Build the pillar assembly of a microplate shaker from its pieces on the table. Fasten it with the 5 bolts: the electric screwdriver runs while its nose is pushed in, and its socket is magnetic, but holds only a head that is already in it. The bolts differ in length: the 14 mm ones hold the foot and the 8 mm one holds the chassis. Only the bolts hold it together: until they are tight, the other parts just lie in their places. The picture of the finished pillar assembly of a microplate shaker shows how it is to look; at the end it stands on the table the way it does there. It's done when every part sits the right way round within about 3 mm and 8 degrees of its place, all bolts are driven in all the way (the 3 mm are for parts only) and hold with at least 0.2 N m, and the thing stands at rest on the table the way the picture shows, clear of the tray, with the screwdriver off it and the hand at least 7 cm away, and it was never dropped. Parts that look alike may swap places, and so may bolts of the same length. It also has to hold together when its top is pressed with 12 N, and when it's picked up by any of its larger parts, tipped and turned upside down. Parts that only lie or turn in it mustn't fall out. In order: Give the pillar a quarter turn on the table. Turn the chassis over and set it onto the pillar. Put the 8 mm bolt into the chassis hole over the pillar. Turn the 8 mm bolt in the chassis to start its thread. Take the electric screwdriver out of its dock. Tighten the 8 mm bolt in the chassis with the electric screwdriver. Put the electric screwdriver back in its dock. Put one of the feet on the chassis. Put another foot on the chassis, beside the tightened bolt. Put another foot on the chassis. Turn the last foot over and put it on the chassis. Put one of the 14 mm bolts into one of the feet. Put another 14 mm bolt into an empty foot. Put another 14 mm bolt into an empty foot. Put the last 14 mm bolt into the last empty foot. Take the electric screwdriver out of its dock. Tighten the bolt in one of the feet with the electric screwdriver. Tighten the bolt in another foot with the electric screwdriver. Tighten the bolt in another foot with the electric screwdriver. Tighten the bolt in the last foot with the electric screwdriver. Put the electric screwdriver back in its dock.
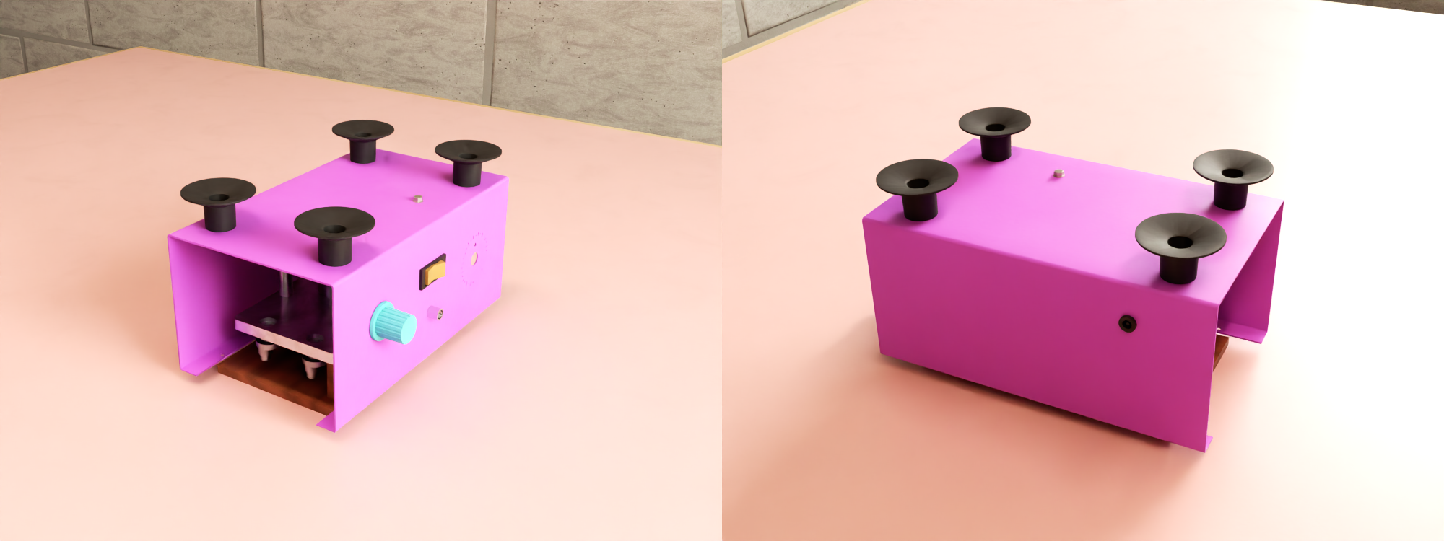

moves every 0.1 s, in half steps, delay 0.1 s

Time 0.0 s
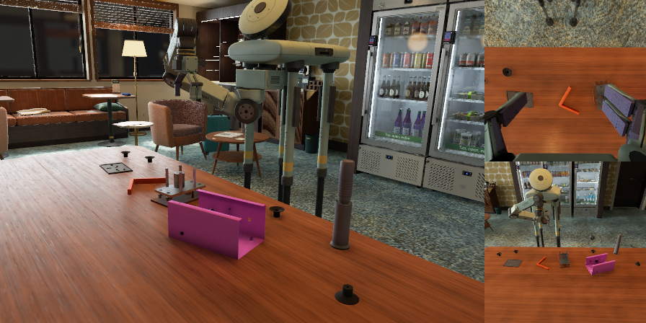C514 R448526610500600500562500422120e427508686

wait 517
R500500497500502500460
R500500484500508500460e510478498
R503502469500516500460
R506508447500528500460
R506518431500538500460
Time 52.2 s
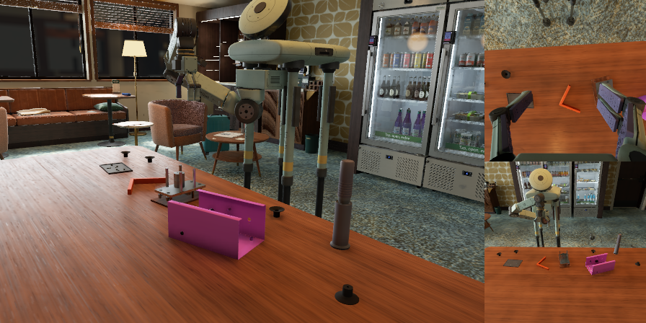C514 R449527605500600500556500417102e428505685

R505528420500548500460
R508534414499556502463
R509540413497558500500
R509546413497558500500e497512426
R508548414497558500500e493530420
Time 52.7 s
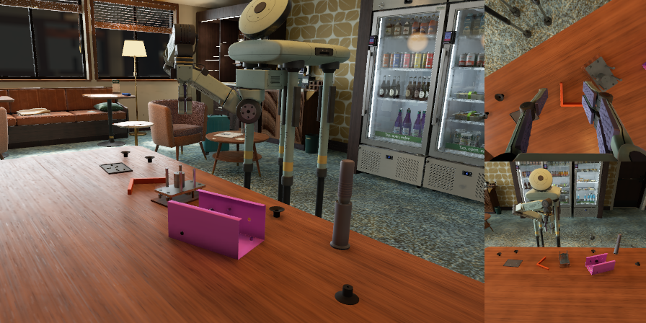C514 R451535584500600501513501401056e431498670

R508552414497558500500
R508554414499558502500e503526423
R509556416499556502500e501536422
R508564417497554500500
R505566420497550500500
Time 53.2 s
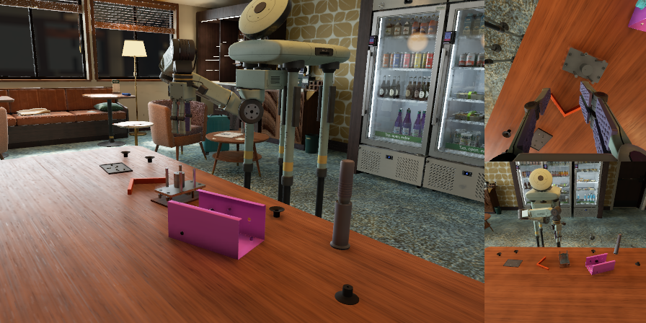C514 R453549562500600501463501407051e430505649

R504566427497544500500
R504564440499536502500
R502554457499524502500
R502536476498512499500
R500518487
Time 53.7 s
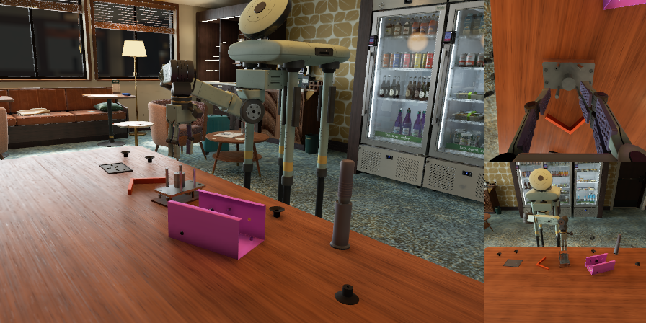C514 R454564547499600501436500424051e434511634

R500506494497502500500
R500502500
hold
hold
hold
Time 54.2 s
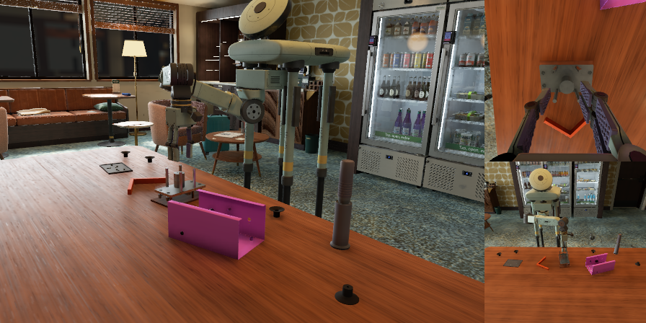C514 R453566546500600500434499424051e433513634

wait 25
R500506500
R498514499
R497526497
R497536497500498500500
R497542497
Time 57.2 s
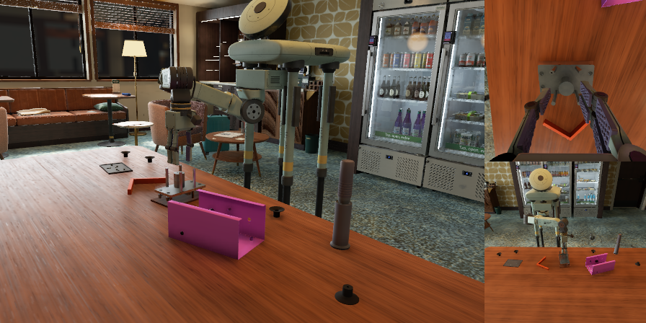C514 R453570546500600500435500424051e433514634

R497544500
R499544502
R500542500
R498536499
R500528500
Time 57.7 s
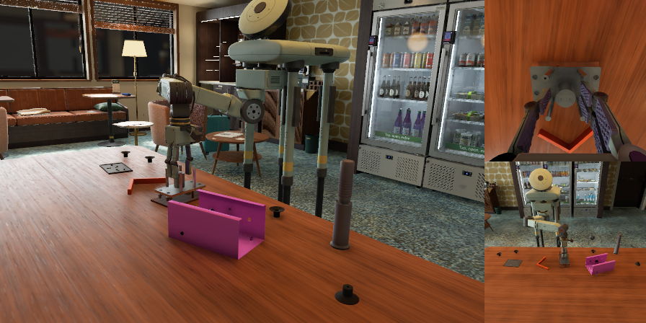C514 R453581545500600500435500424051e431519633

R500520500
R500510500
R500504500
hold
hold
hold
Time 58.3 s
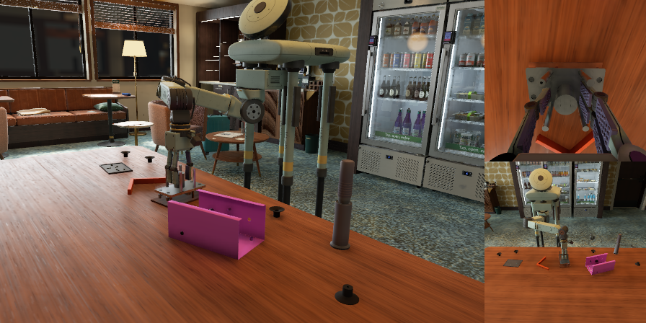C514 R453584545500600500435499424051e431521633

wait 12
R500500500500500500460
R500500500500500500460
R500500500500500500460
R500500500500500500460
R500500500500500500464
hold
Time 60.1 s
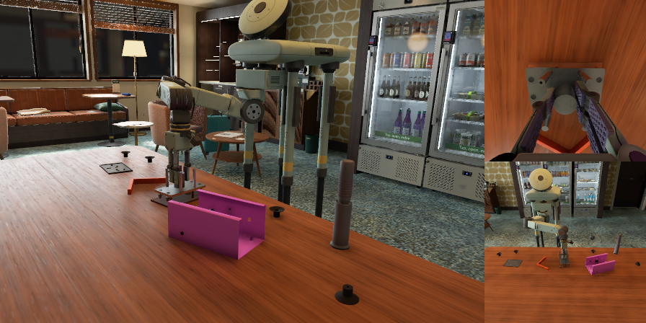C514 R452584545500600500435499424034e431521633

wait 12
R500498500
R500494500
R500490500
R500486500500498500500
R500482500500494500500
R500480500500488500500
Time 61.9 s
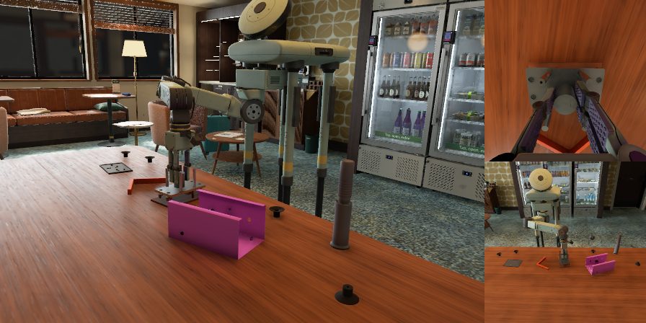C514 R452584545500600500435500424034e431521633

R502478501502480501500
R502480501502474501500
R502486501500468500500
R500492500500466500500
R500492500500464500500
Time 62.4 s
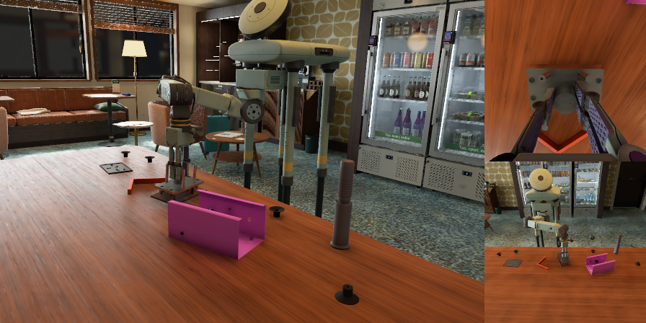C514 R453581545500600500451500413034e431520633

R502492501500464500500
R502492501500464500500
R502494501500464500500
R502494501500464500500
R502494501500466500500
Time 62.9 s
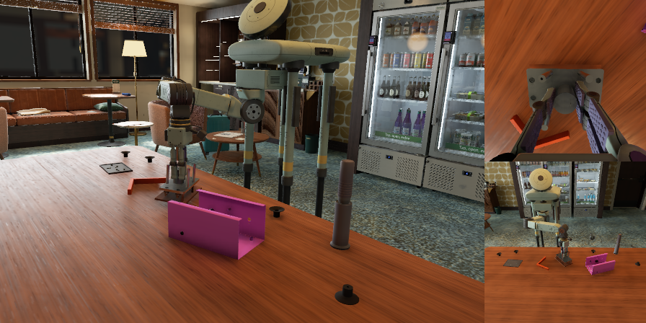C514 R453581545500600500482500402034e431522633

R500492500500466500500
R500492500500464500500
R502492501499464502500
R502494501499464502500
R502494501500464500500
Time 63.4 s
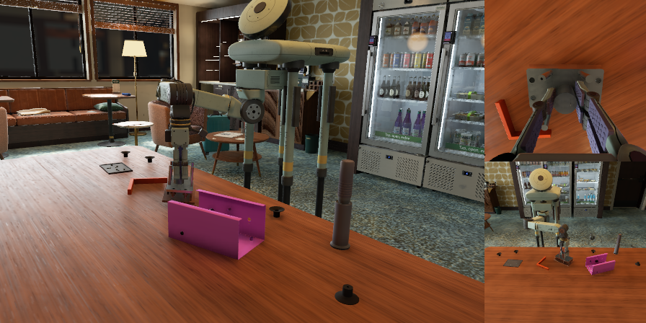C514 R453581545499600500515500401034e430523633

R502494501500466500500
R502494501500464500500
R502494501500464500500
R500494500500464500500
R500492500500466500500
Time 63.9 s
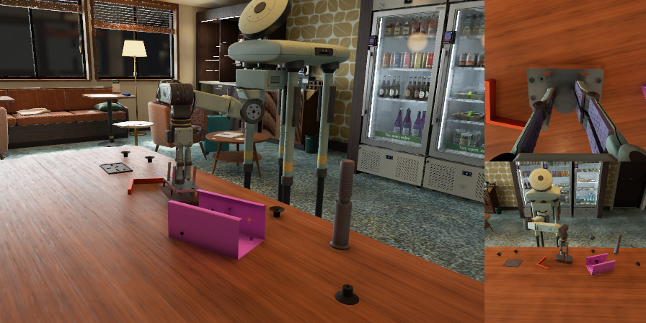C514 R453581546500600500546500411034e430525633

R502492501500466500500
R502494501499466502500
R502496501499470502500
R502496501500476500500
R502494501500482500500
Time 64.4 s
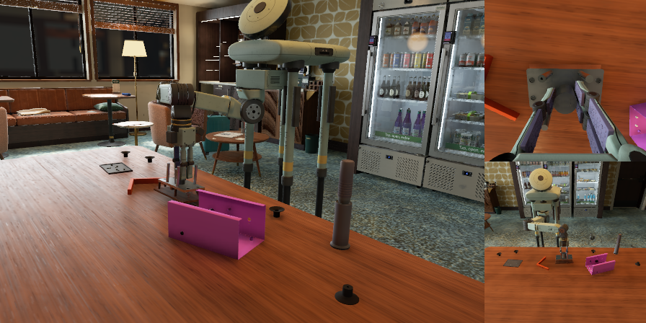C514 R453581546499600500571500430034e430526633

R502494501500488500500
hold
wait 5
R500494500
R500496500
R500498500
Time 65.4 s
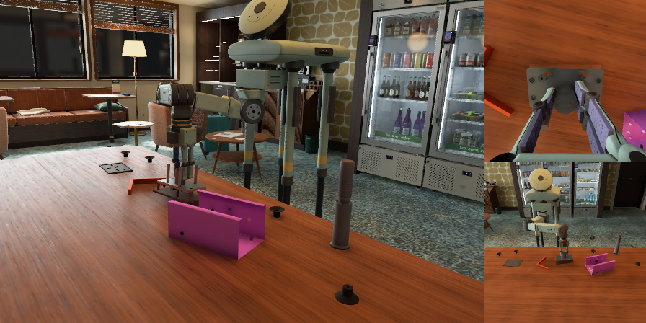C514 R453581546500600500577500436034e429527633

R502500501
hold
R499498502
R499498502
R499500502
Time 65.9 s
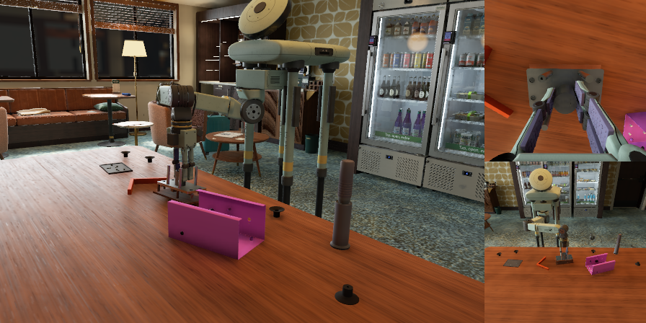C514 R453582546500600500577500436034e429527633

R500498500
R500498500
R500500500
R502500501
R502494501
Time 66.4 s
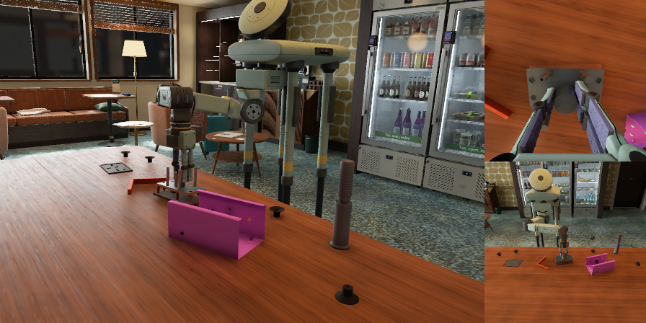C514 R453583546500600499577500436034e429528633

hold
hold
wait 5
R503498500500500500518
hold
hold
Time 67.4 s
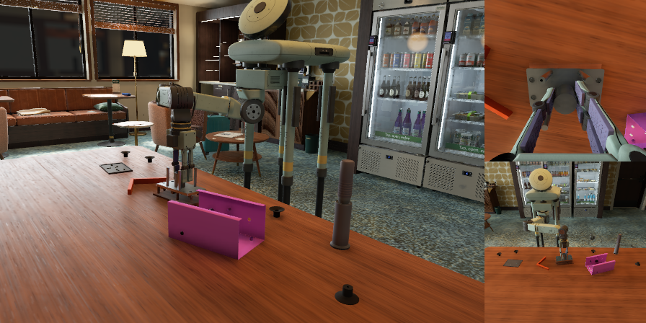C514 R453583546500600500577500436037e429528633

hold
hold
hold
R499496502
R499488502
R500474500
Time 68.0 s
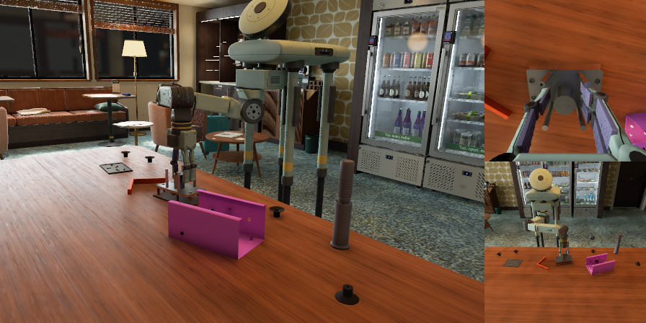C514 R453583546500600500577500436052e429528633

R500460500
R500452500
R500450500
R500452500
R500464500
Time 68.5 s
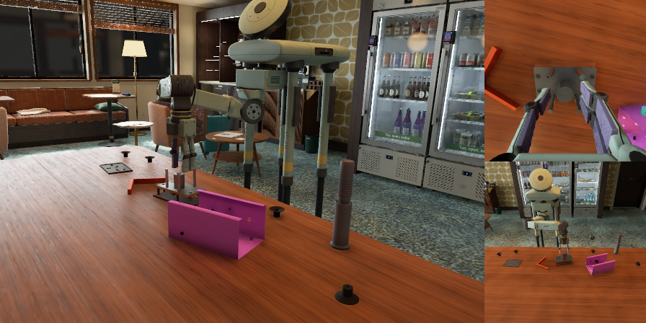C514 R453573546500600500577500436052e430523633

R500476500
R500492500502498501500
hold
R501500498500500500500
R500500500
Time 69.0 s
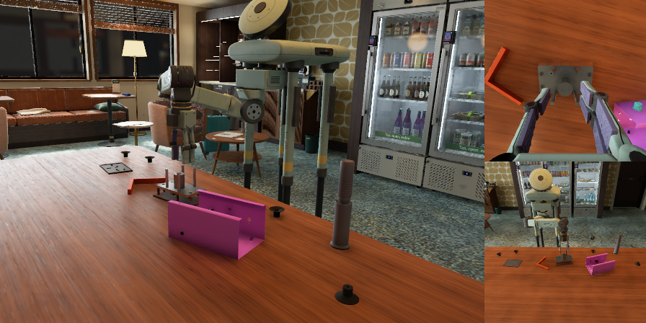C514 R453568546499600500578501437052e431520632

R500500500
hold
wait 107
B500501500
B500504500
B500508500
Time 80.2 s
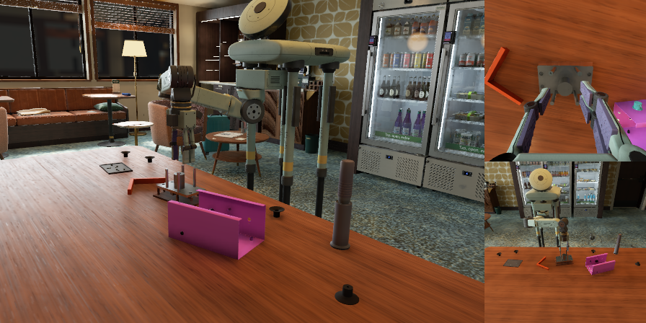C514 R453568546500600500577500437052e431520632

B500511500
B500515500
B500518500
B500521500
B500523500
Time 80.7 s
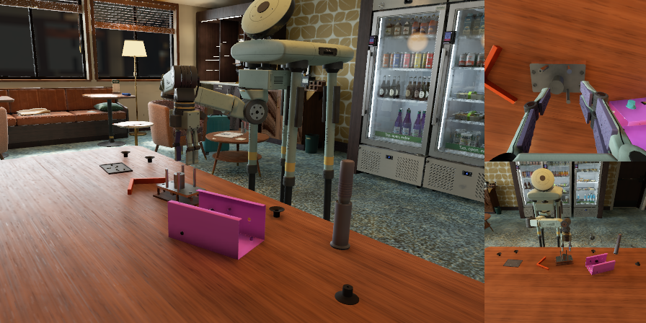C514 R457568541500600500577500437052e435520628

B500526500
B500530500
B500532500
B500535500
B500536500
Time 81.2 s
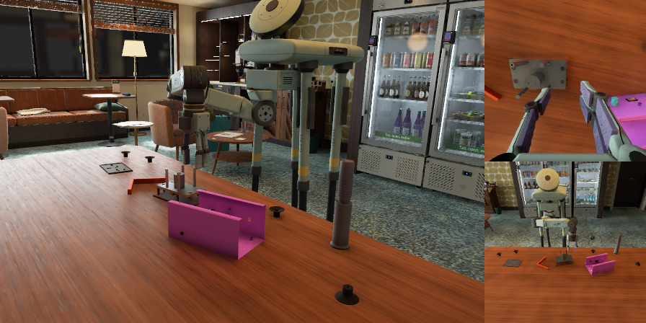C514 R466568530500600500577500437052e444520616

B500538500
B500540500
B500543500
B500545500
B500544500
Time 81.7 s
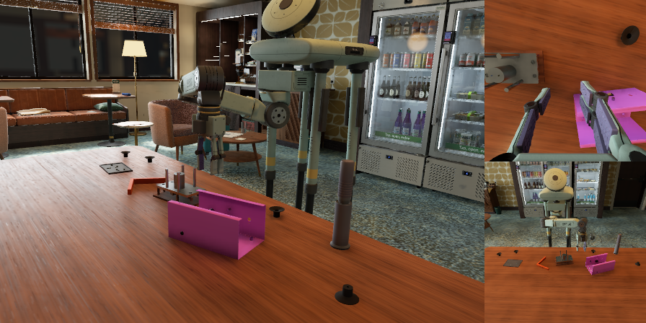C514 R479568514500600500577500437052e457520601

B500545500
B500547500
B500547500
B500548500
B500548499
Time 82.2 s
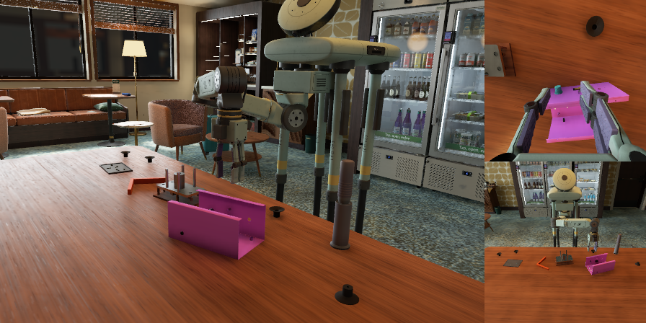C514 R494568495499600500577500437052e472520582

B500548500
B500546500
B500546500
B500544500
B500544500
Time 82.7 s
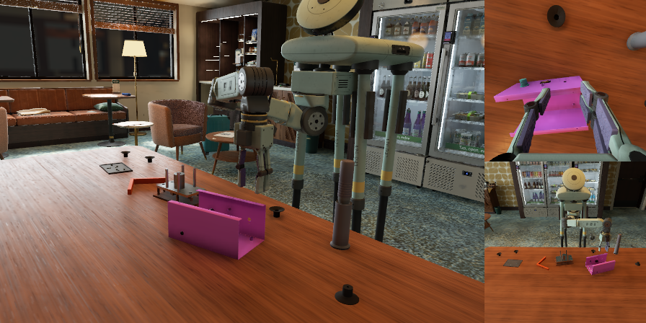C514 R509568476499600500577500437052e487520563

B500542500
B500540500
B500539500
B500537500
B500535500
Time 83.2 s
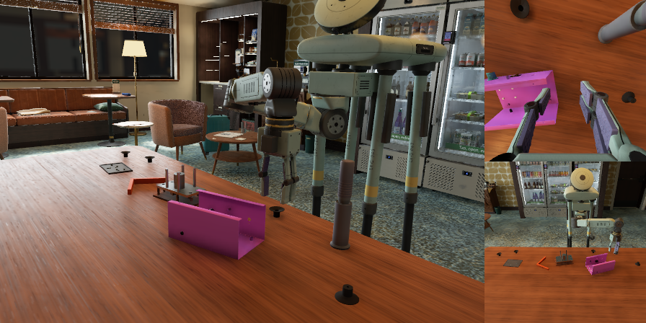C514 R522568459499600500577500437052e500520546

B500533500
B500530500
B500527500
B500524500
B500521500
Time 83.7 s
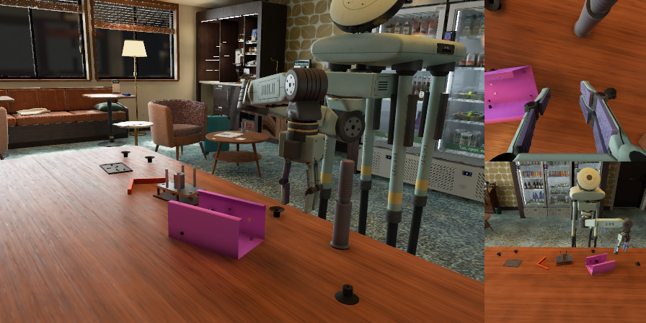C514 R533568446499600500577500437052e511520533

B500518500
B500515500
B500511500
B500508500
B500504500
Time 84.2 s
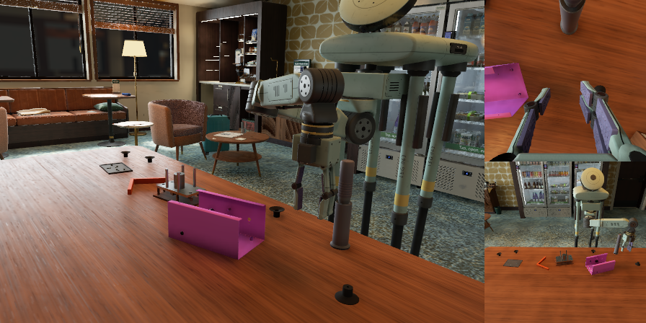C514 R538568439499600500577500437052e516520526

hold
hold
hold
hold
hold
hold
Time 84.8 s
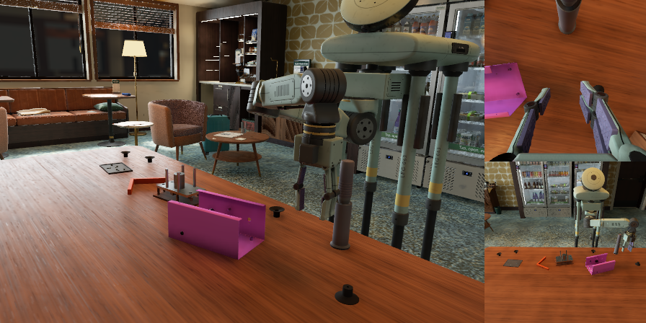C514 R539568439499600500577500437052e517520525

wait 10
R500498500500502500488
R500492503500508500500
R498486506501516498500
R495482509503528497500
R494484510504540495500
R495486512504550495500
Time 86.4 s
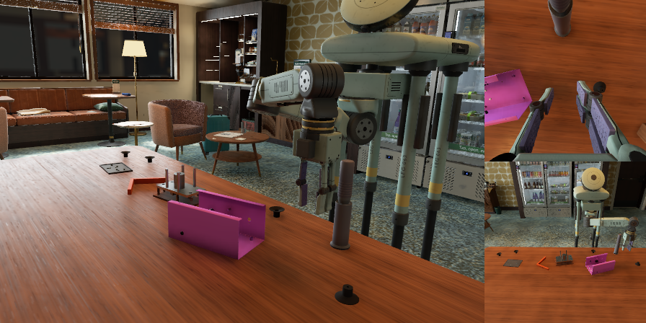C514 R538565440501600501567500425040e517519526

R495490512504554495500
R495492512502556494500
R497494510504558493500
R497494510502556491500
R497496510501558493500
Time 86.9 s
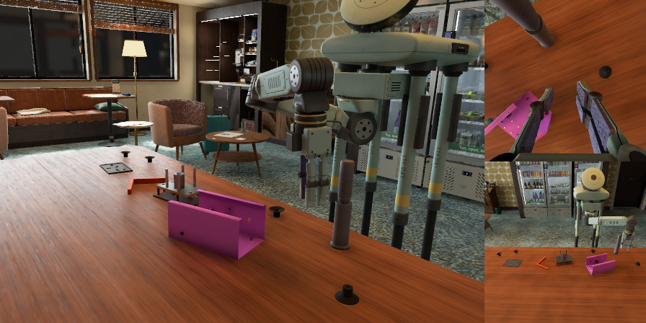C514 R537562443507600502523500403040e516516529

R497496510501558493500
R497498510501558493500
R495498509498558493500
R495498509498556493500
R495498509498556493500
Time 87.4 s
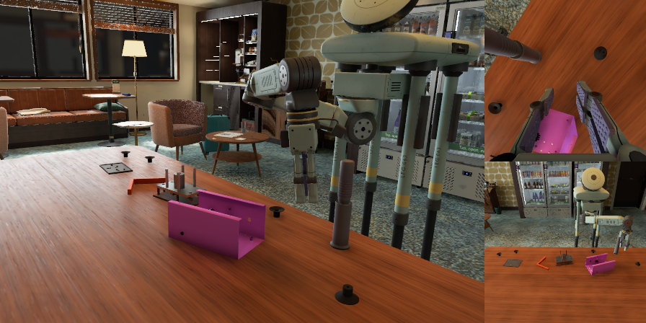C514 R536562445513599496472500404040e514515535

R497500510498558493500
R497500510495556493500
R497498510494556495500e489500538
R495498509494558495500e488508535
R495500509494558495500
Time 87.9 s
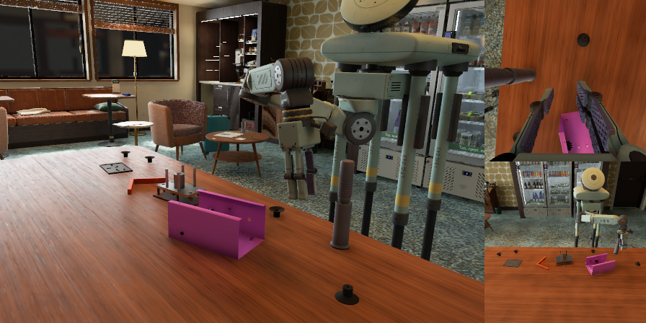C514 R535561448513598485428499431040e512513544

R495500509495556496500
R494500510495556496500e494500529
R495502509493556496500e491512526
R493502508491558498500
R492500509493558499500e499492523
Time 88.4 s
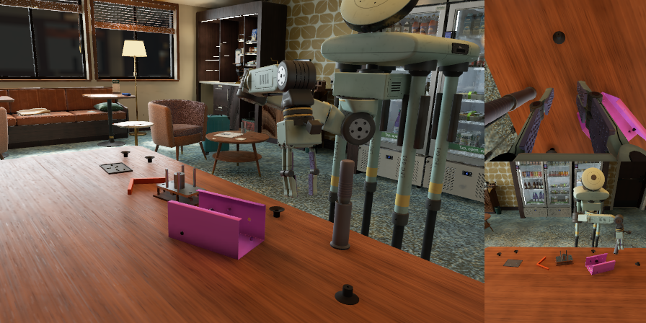C514 R534562450506596474403499475040e510513553

R494500510494558500500e496504517
R494502510493556499500
R494504510493558499500e498502509
R494500510493558502500e499502502
R495502509495558503500e501498496
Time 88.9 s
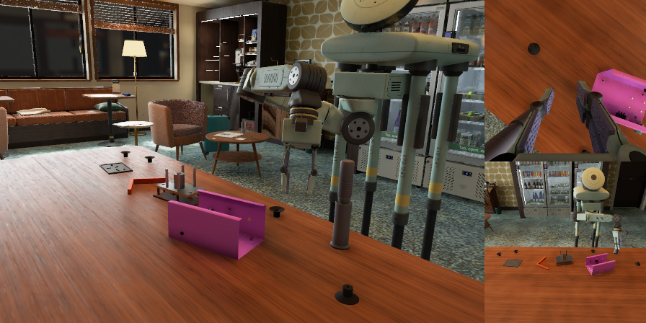C514 R532562453491595469404500527040e510512558

R494504510495558503500e502502489
R494504510495558503500e502500486
R494504510495558503500e503500481
R492504512495558506500e502506473
R492504512495558506500
